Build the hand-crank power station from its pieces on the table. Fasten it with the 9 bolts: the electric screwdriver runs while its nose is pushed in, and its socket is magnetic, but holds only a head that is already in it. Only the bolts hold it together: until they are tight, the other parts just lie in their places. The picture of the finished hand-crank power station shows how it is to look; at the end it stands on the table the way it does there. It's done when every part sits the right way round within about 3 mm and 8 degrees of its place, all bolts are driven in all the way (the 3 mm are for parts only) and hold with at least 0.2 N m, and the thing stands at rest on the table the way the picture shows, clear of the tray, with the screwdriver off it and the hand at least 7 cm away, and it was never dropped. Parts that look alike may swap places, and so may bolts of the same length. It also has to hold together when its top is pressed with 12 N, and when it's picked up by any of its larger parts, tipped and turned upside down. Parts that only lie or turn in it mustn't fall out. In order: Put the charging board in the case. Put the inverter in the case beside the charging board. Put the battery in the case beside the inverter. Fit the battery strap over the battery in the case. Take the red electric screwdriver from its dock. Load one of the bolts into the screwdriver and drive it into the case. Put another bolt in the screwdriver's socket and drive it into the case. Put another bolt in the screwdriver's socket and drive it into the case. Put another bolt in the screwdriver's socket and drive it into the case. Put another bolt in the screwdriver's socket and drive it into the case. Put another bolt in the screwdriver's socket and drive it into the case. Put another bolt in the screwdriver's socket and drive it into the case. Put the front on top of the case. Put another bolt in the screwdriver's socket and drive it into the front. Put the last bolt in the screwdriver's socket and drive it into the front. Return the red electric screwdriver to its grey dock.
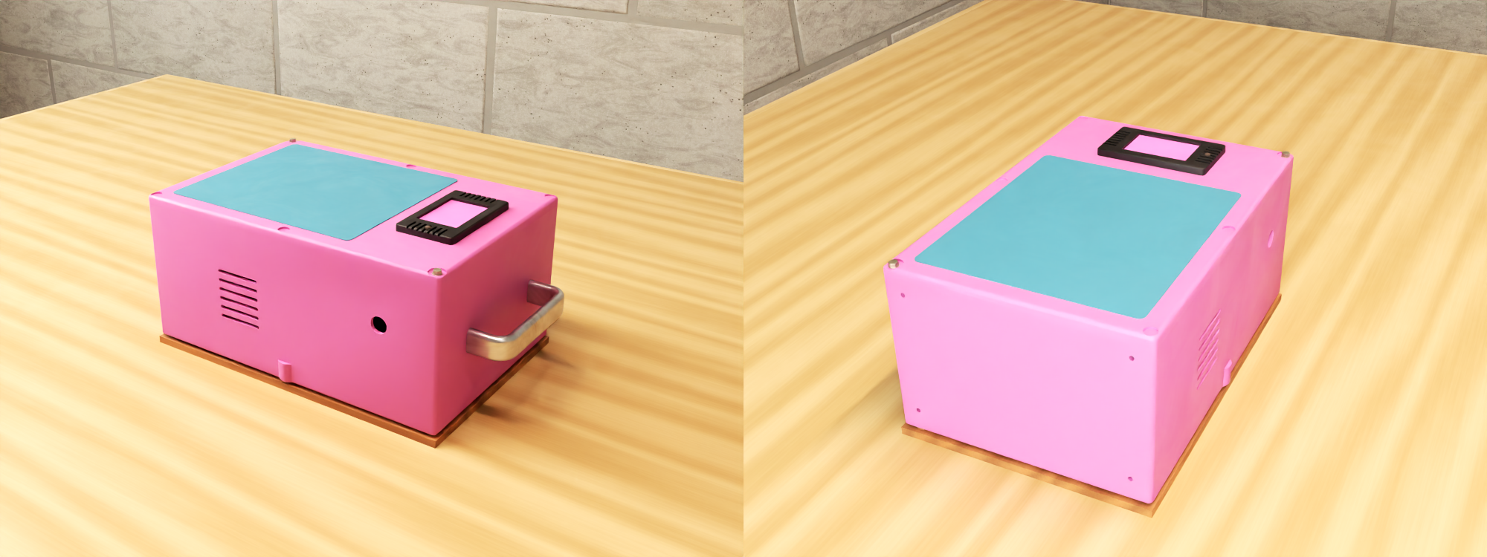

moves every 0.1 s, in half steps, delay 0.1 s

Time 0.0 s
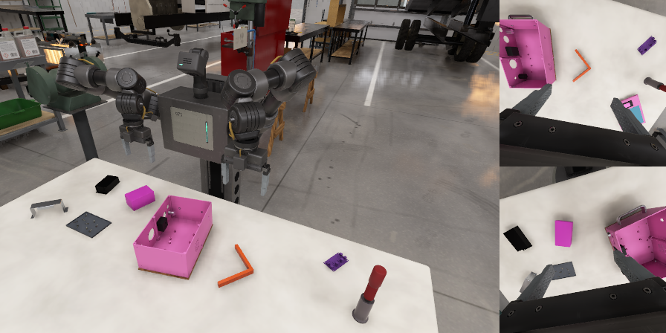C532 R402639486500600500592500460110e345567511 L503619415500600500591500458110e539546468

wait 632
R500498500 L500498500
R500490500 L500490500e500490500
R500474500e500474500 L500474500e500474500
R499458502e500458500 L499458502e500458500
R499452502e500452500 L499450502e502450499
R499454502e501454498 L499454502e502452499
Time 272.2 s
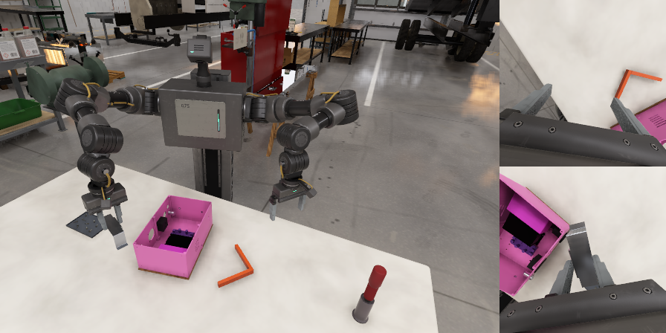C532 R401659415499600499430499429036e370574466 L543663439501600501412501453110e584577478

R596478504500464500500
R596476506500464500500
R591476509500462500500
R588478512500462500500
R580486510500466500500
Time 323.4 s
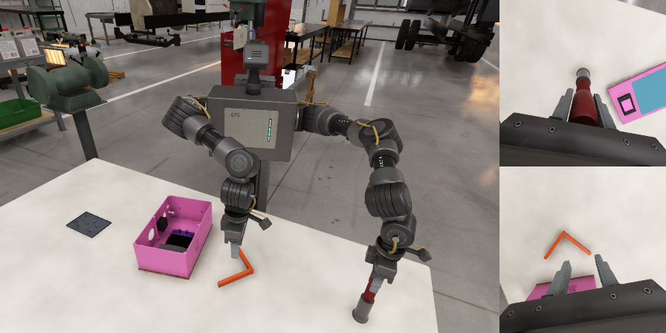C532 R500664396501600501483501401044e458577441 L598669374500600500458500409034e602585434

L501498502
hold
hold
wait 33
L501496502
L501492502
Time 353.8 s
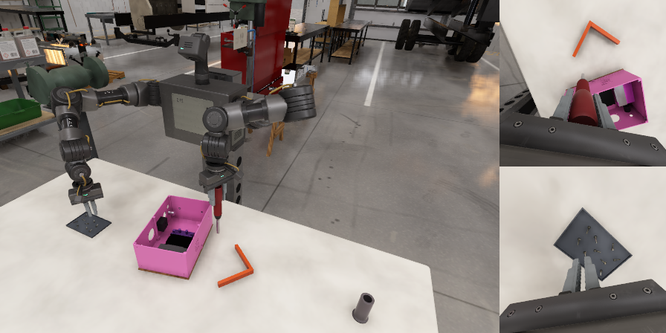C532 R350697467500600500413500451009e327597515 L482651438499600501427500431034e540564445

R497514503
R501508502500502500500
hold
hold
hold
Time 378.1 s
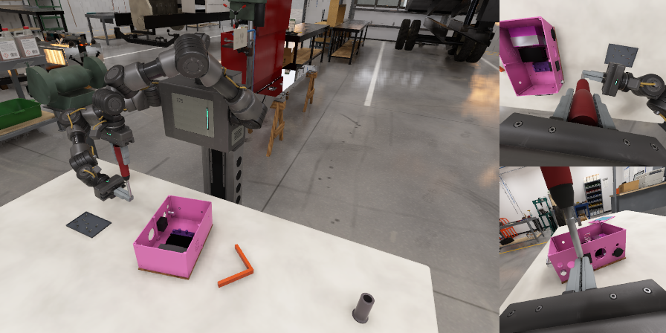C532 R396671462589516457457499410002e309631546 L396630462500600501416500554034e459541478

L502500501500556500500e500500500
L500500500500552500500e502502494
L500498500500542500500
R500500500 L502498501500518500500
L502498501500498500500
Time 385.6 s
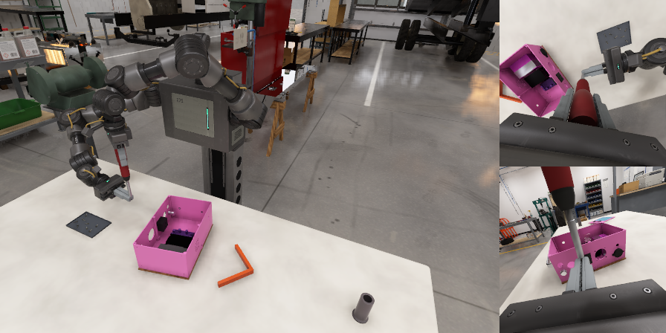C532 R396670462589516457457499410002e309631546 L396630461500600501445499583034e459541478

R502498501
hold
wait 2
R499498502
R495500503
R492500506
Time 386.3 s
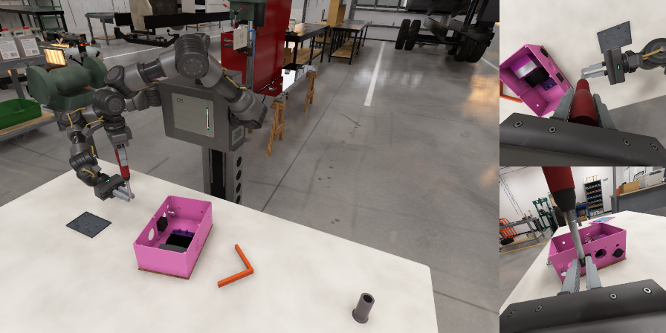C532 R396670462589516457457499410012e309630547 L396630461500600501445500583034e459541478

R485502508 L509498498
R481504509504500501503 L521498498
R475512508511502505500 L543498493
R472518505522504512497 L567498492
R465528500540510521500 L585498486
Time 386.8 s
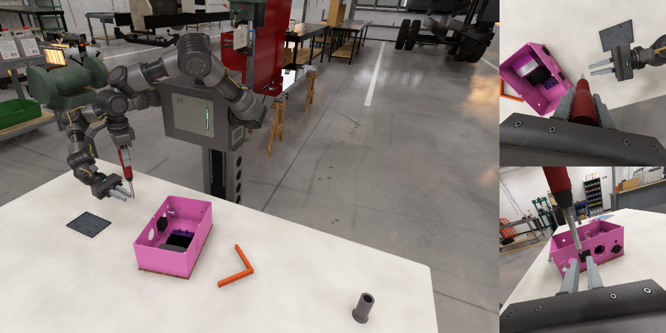C532 R391671464588519457456502410015e308629549 L400630461500600501445500583034e463540476

R457538496555514532500 L596498483
R452544495562520538500 L601498480
R450544494562524540500 L603500479
R444546499563530542500 L603500479
R442548500562536546500 L601500480e593500472
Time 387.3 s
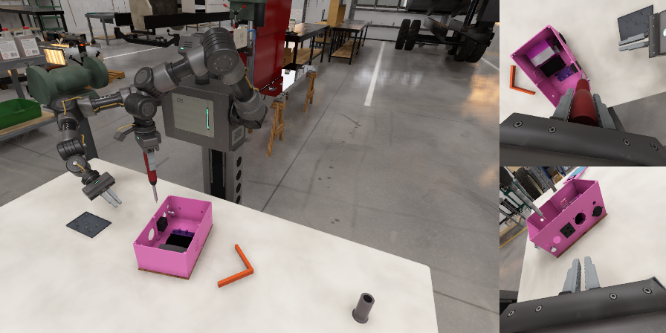C532 R380681463572559464440527425009e307615544 L424631456500600501445499583034e485535468

R437548501559540550500e543436421 L600500482
R434546498554544550500 L596502485e592514469
R437540497548546551500 L582512488
R440538498542544551500 L568530488
R451532499531536544500 L544548491e532538461
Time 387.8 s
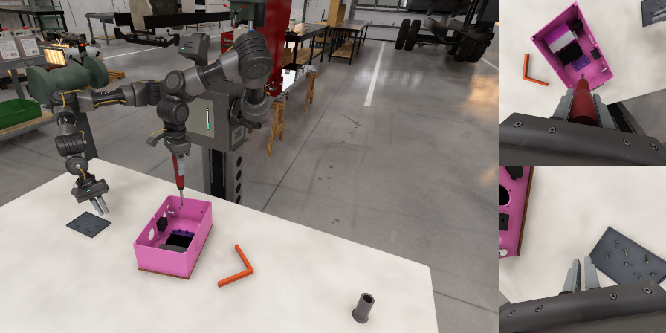C532 R363693463529594485408523468009e318602525 L449632452500600501445499583034e508537460

R462530502523530536500 L523566498e508556448
R477528502514520525500 L508574500
R490522499507508512500 L504574501
R498514499503502505500 L501558502
R500508500 L499540502
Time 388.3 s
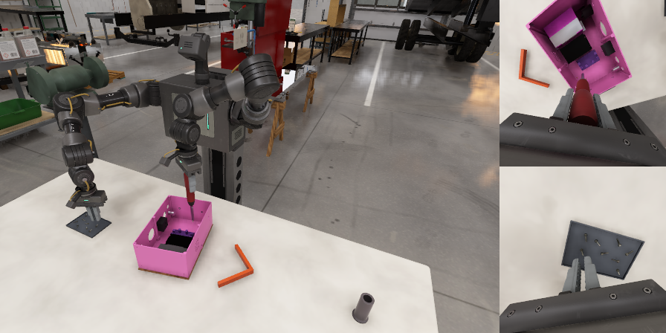C532 R354700463500600499400500493009e330601511 L456649450500600501445499583034e511549449

L498522499
L500510500
L500502500
L500500500
hold
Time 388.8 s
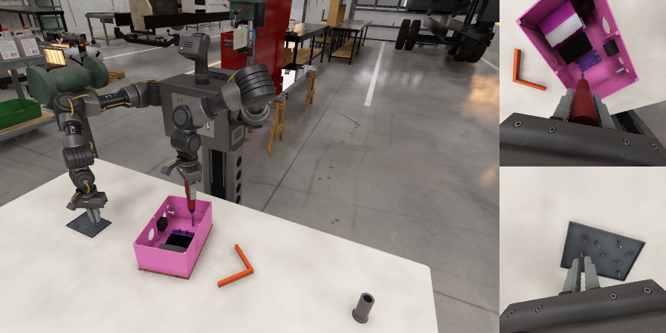C532 R354701463499600500400499493009e331602511 L456656450500600501445499583034e509553446

L499498502
L499498502
hold
hold
hold
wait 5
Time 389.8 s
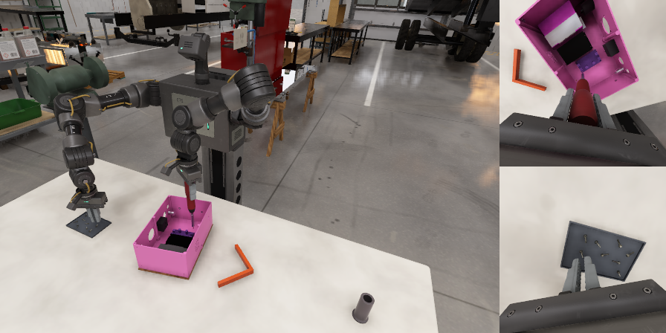C532 R354701463500600500400500493009e331602511 L456656450500600501445499583034e508553446

hold
hold
hold
hold
hold
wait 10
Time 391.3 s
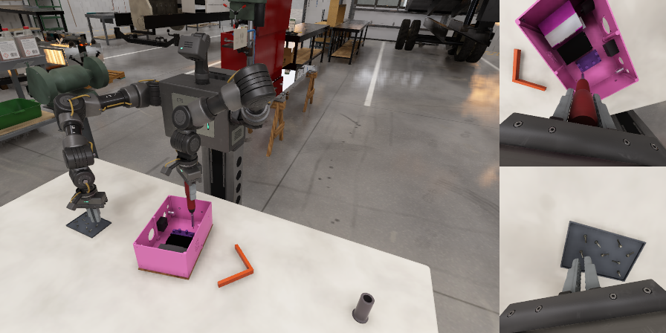C532 R354701463500600500400500493009e331602511 L456656450500600501445499583034e508553446

hold
hold
hold
hold
hold
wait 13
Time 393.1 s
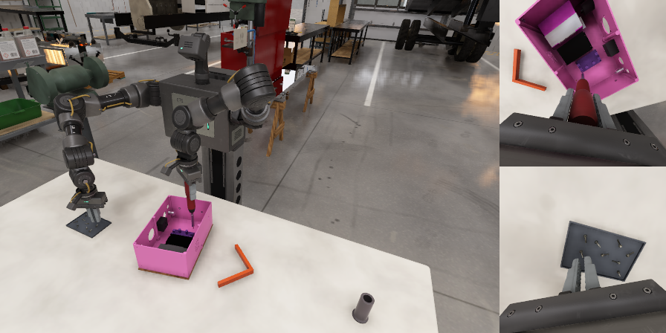C532 R354701463500600500400500493009e331602511 L456656450500600501445499583034e508553446

hold
hold
hold
hold
hold
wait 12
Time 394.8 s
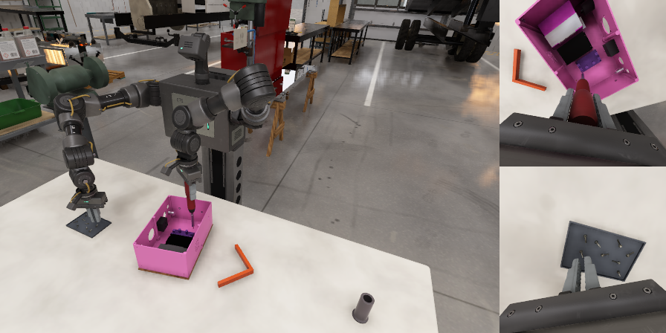C532 R354701463500600500400500493009e331602511 L456656450500600501445499583034e508553446

hold
hold
hold
hold
hold
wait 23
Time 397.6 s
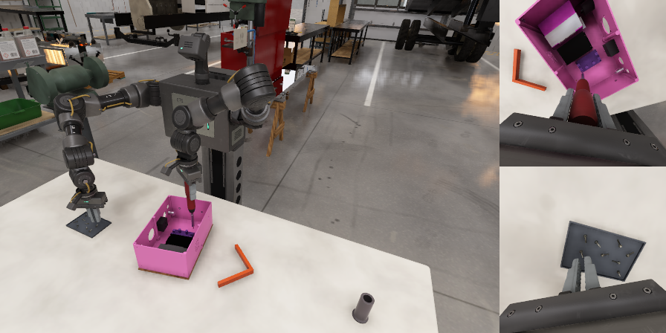C532 R354701463500600500400500493009e331602511 L456656450500600501445499583034e508553446

hold
hold
hold
hold
hold
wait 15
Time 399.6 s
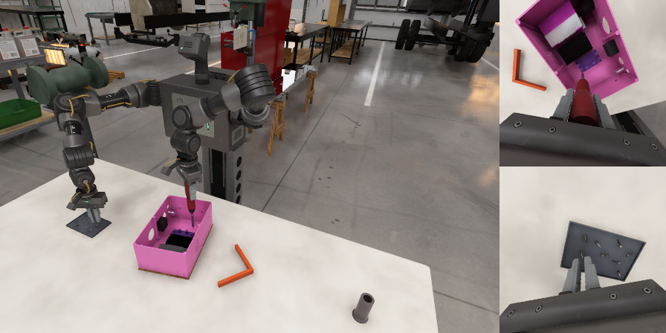C532 R354701463500600500400500493009e331602511 L456656450500600501445499583034e508553446

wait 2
R500502500 L500500500
R500506500 L502504501
R502510501 L502508501
R502516501 L501514498
R502518501 L499516498e495520488
R500518500 L497512497e499524487
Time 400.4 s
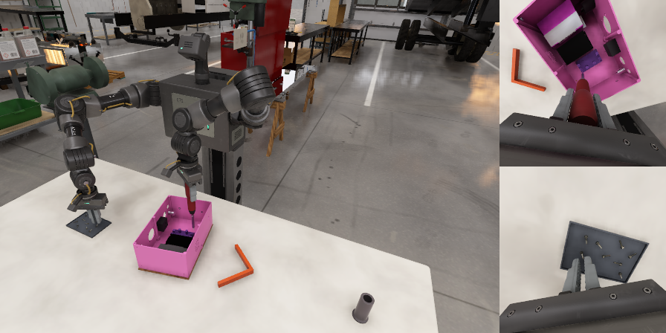C532 R355703463500600500400500493009e332603510 L456658450500600501445499583034e508555445

R500512500 L499508498
R499508502 L500504500
R499504502 L501502502
R498504501
R498504501 L500500500
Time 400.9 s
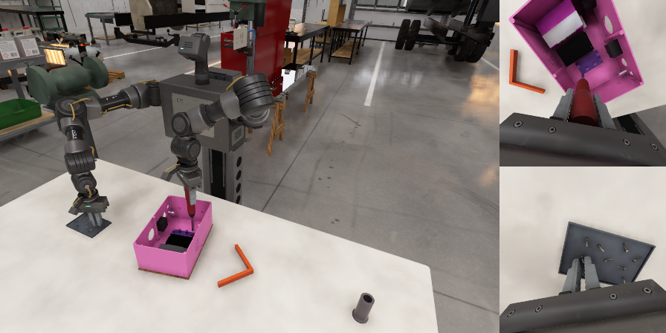C532 R355706463500600500400500493009e332606510 L456661450500600501445499583034e508558443

R498504499 L500502500
R498504499500500500491
L498500499
L498500499
L498502499
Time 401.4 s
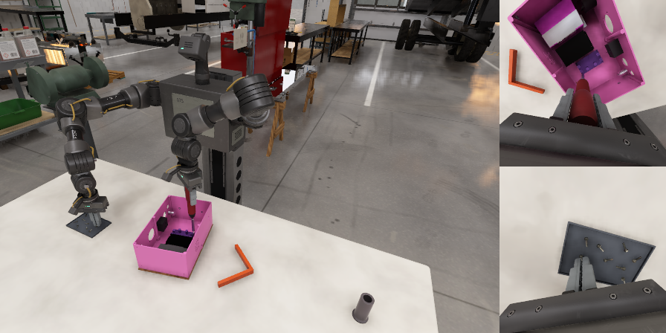C532 R355706463500600500400500493002e332606510 L456662450500600501445499583034e508559443

hold
L500500500
L500500500
hold
hold
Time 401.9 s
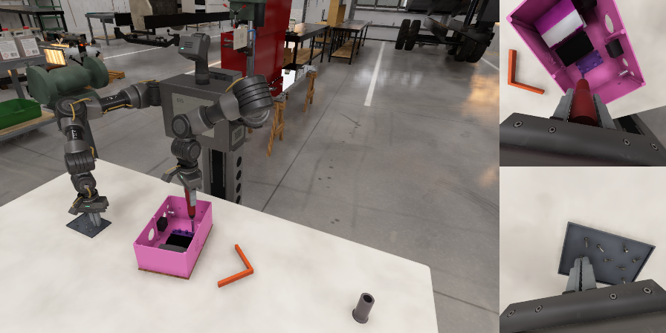C532 R355706463500600500400500493002e332606510 L456662450500600501445499583034e507559443

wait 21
R500502500
R500496500 L498502499
R499486502 L500502500
R499472502
R503464503499498498500
R509460498494494492500 L501500502
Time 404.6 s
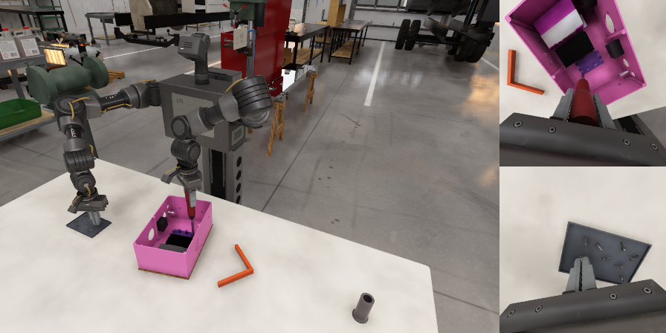C532 R354704463500600500400500493002e331604510 L455663450500600501445499583034e507560443

R521462498490486483500
R534466499483476472500 L500500500
R550470499473466461500e444500561
R563472497464458450500 L500500500e499504498
R571470497454454448500 L499500502
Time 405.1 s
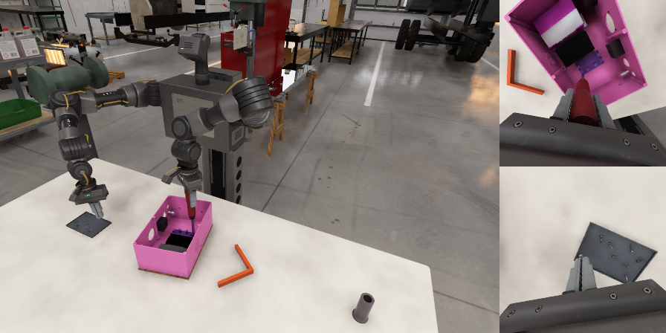C532 R361695462519598489404516475002e322600519 L456664449500600501445499583034e508561443

R570468495449456451500
R568474496447460452500
R566470494444464455500 L500498500
R568468496440468456500
R571466499433470456500
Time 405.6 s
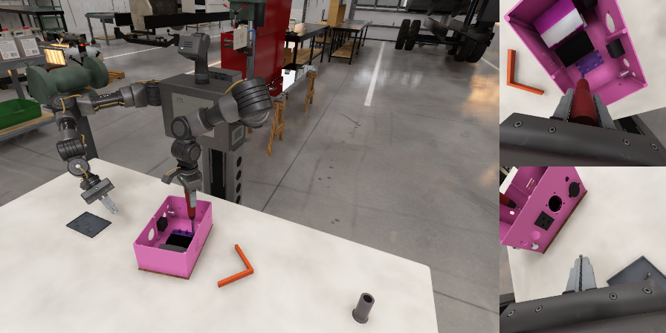C532 R379687461564570467433530432002e311612536 L456664450500600501445500583034e507561442

R564466501435476459500
R557468503439482464500
R545472502452488472500
R531478500466494480500
R516482500478498488500
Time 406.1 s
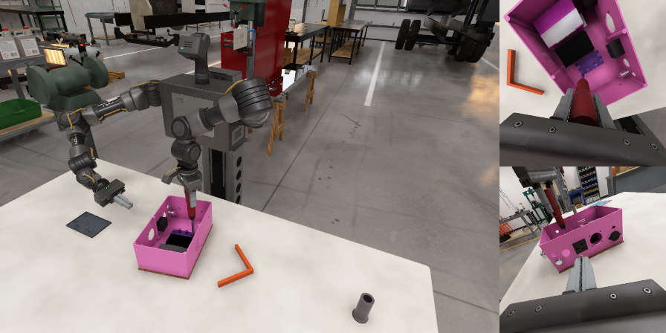C532 R395679461587525458455505411002e311631544 L456664450500600501445500583034e507561442

R506490502
R501494502
R500496500
hold
hold
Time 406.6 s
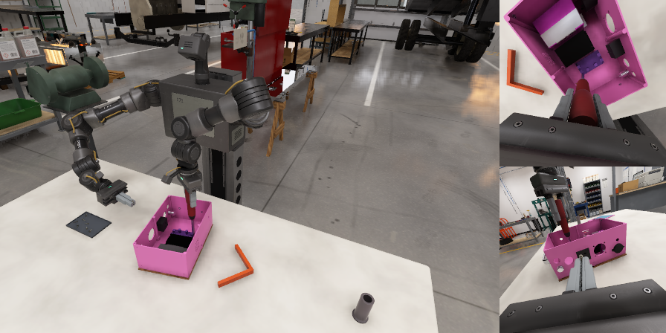C532 R397676461589516457456499410002e311634545 L456664450500600501445500583034e507561442

hold
hold
hold
hold
hold
hold
hold
hold
L500500500
hold
L500502500
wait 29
L501504502
L501506502
L500508500
hold
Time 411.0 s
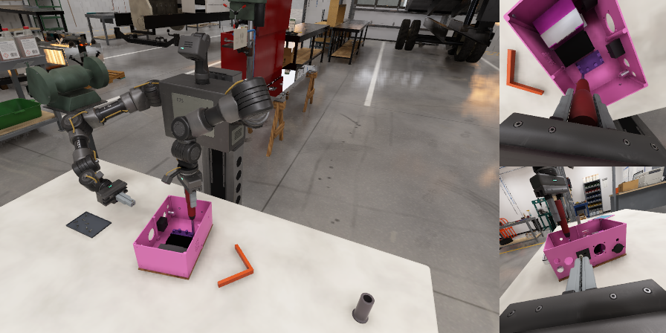C532 R397676461589516457456499410002e311634545 L456664450500600500445500583034e507561442

R500500500 L500506500
L502506501
hold
L502506501
L500506500
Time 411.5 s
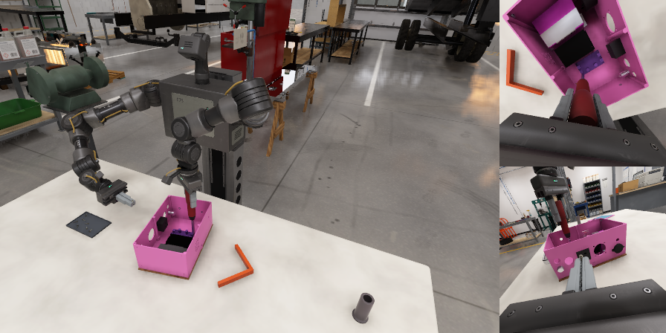C532 R397676461589516457456499410002e311634545 L456664450500600500445500583034e507561442

hold
L500506500
hold
L502508501
hold
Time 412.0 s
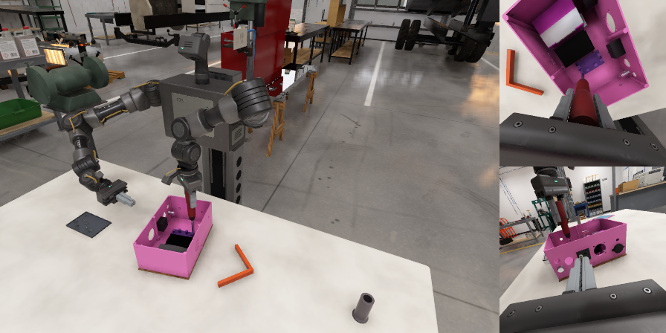C532 R397676461589516457456499410002e311634545 L456665450500600501445500583034e507561442

L500506500
hold
hold
hold
hold
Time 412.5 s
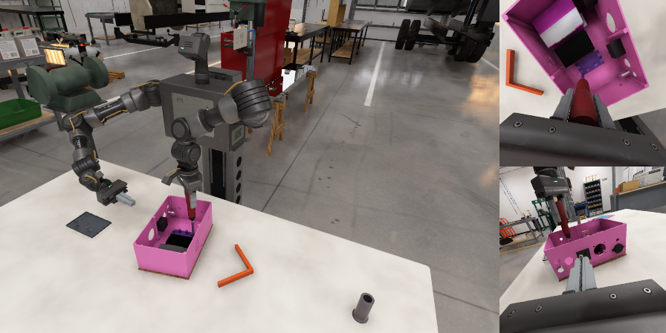C532 R397676461589516457456499410002e311634545 L456665450500600501445500583034e507562442

hold
hold
L499506502
hold
L500506500500500500500
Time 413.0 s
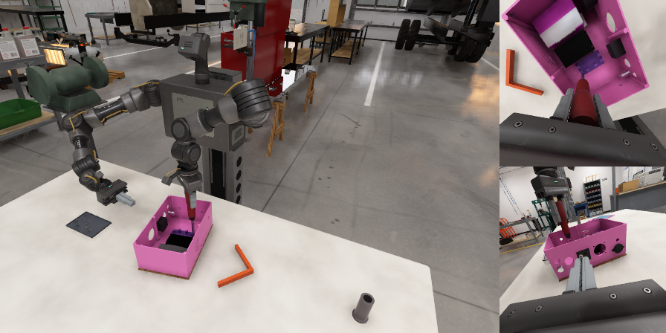C532 R397676461589516457456499410002e311634545 L456665450500600500445500583034e507562442

hold
hold
hold
hold
hold
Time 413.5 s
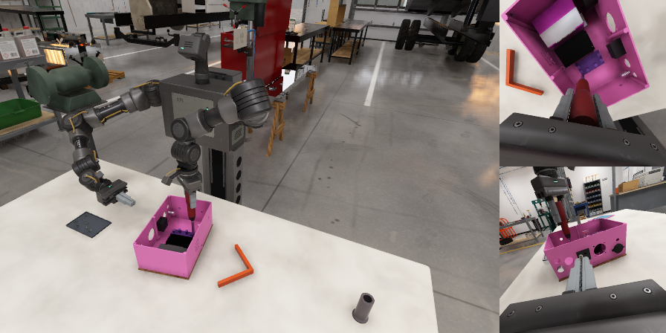C532 R397676461589516457456499410002e311634545 L456665450501600500444500583034e506562441

hold
hold
hold
L500508500
hold
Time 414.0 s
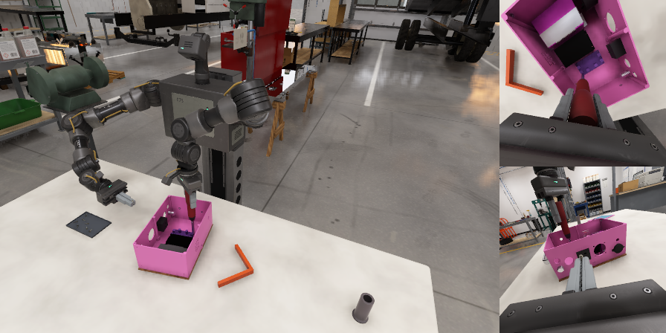C532 R397676461589516457456499410002e311634545 L456665450501600500444500583034e506562441

hold
hold
L502506501
hold
hold
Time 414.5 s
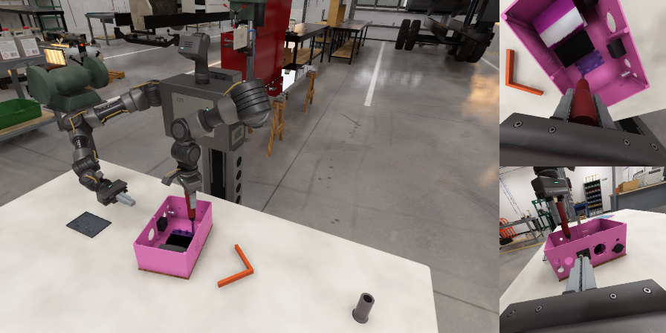C532 R397676461589516457456499410002e311634545 L456665450501600500444500583034e506562441

L500506500
hold
hold
L502508501
L502508499
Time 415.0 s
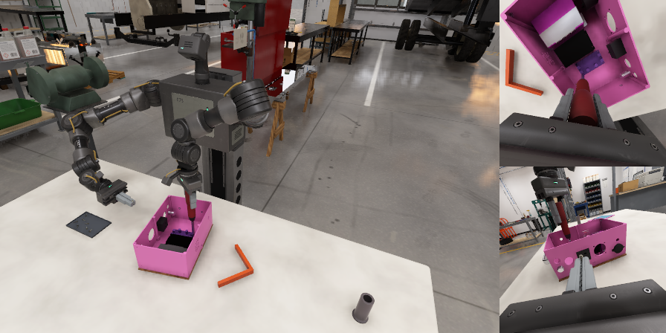C532 R397676461589516457456499410002e311634545 L456666450501600500444500583034e506562441

hold
hold
L500506500
hold
hold
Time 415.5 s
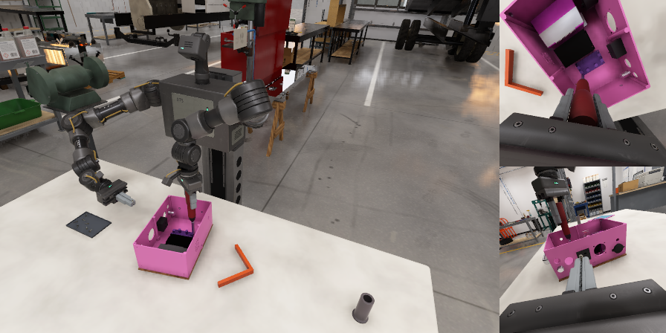C532 R397676461589516457456499410002e311634545 L456666450500600500444500583034e507562441

hold
L502506499
hold
hold
hold
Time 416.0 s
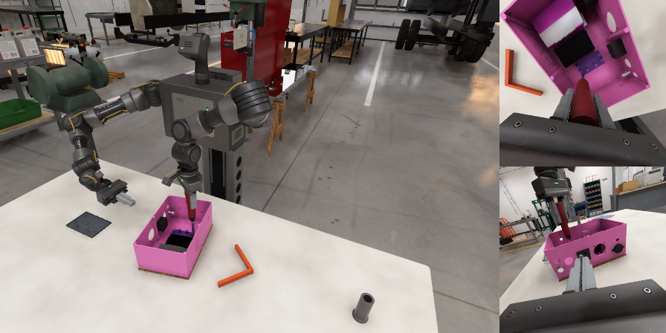C532 R397676461589516457456499410002e311634545 L456666450500600501444500583034e507562441

hold
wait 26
L501502498
L501498498
L500490500
L502476499
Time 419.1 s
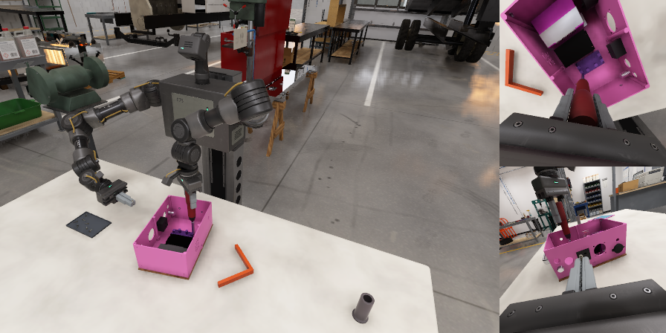C532 R397676461589516457456499410002e311634545 L456665450500600501444500583034e507562441

L502456499
L504438501
L503428505
L500420506e519448534
L499414504
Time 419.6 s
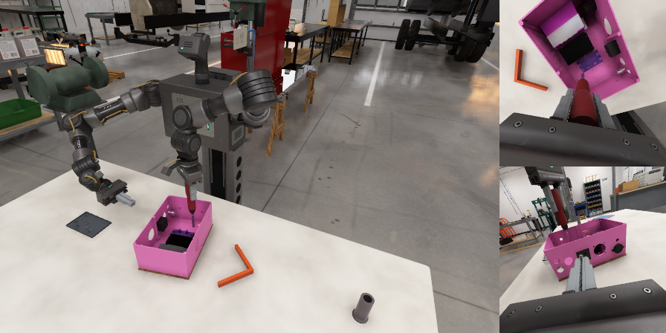C532 R397676461589516457456499410002e311634545 L456654450500600500445500583034e511555445

L493412502500496500500
L482416503500488500500
L467430505500472500500
L448450506500450500500e460474524
L428468511500426500500
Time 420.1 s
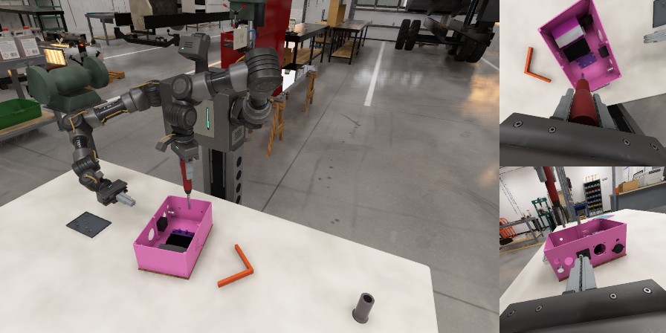C532 R397676461589516457456499410002e311634545 L453633451500600501437500577034e513543454

L412484517500408500500
L403492521500398500500
L400492522500394500500e404510510
L401492520500394500500
L404492517500394500500
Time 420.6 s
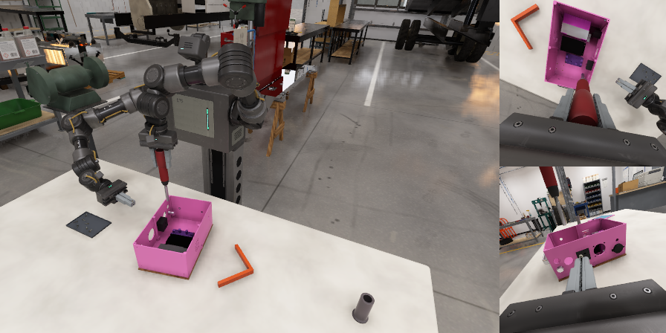C532 R397676461589516457456499410002e311635545 L431628455501600501400501507034e492543457

L406492517500394500500e410514527
L405494519498394501500e410506541
L409496520498402501500
L422498518500416500500e426510544
L438500514500434500500
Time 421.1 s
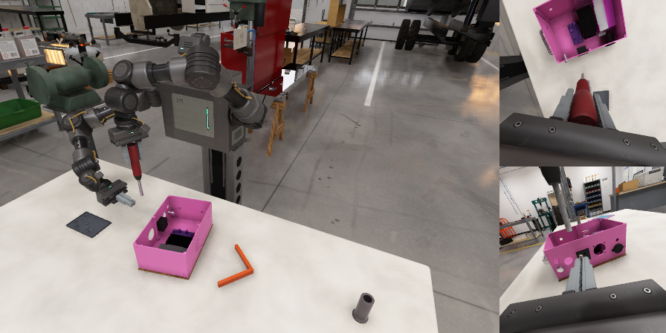C532 R397676461589516457456499410002e311634545 L406627460500600500436501423034e468547464

L459504507498454501500
L478510506499472502500
L493512502
L500510500
L502506501
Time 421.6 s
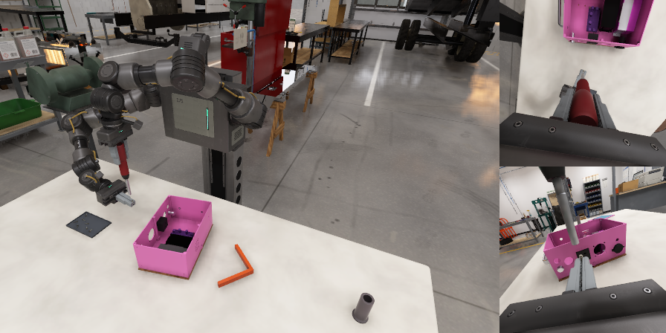C532 R397676461589516457456499410002e311635545 L395629463500600501469501405034e458550469

L500502500
hold
hold
L502498501
hold
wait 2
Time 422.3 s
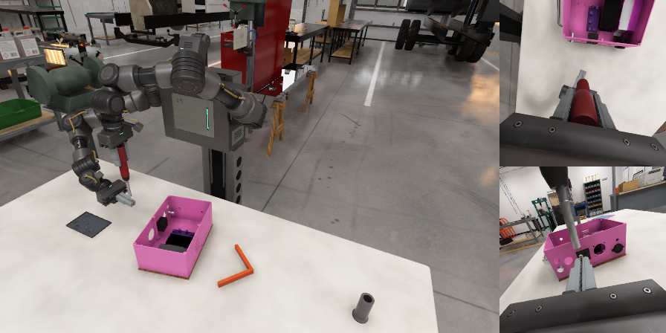C532 R397676461589516457456499410002e311635545 L396630462500600501468501405034e458551468

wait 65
R499496502
R499490502
R495484503
R493482504
R495484505
R497488503
